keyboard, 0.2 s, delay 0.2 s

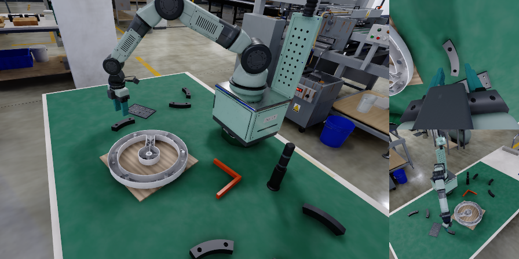R -313 531 864, 0 100 0, -75 0 67, 51. Camera 616, 4 58 81, 100 -6 0

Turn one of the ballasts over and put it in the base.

> a1 f1 z3
